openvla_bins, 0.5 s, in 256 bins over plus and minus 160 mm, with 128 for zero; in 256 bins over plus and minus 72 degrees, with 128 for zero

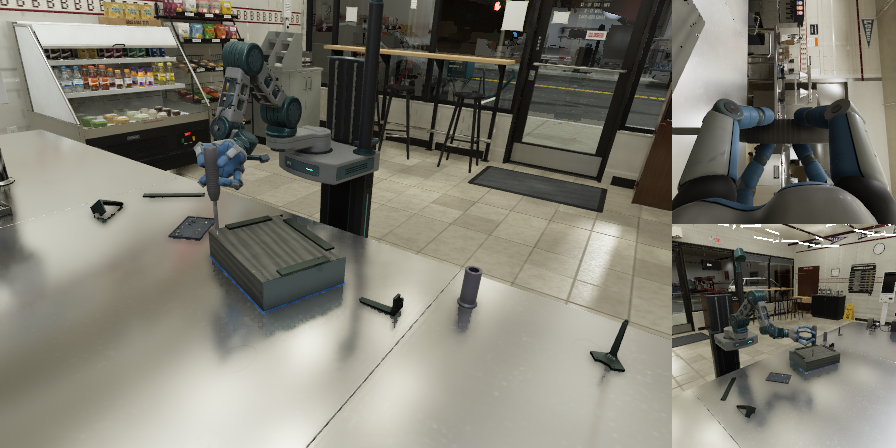R -302 -128 1073, -9 42 -90, -68 -69 -25, 42, tips 0 -31 155, 31 0 155, 0 30 155, -31 0 155. Base. Camera 1358, 5 -91 -41

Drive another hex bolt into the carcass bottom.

127 132 134 128 128 128 44 128 128 128 128 128 128 128 128 128 128 128 128 128 128 128
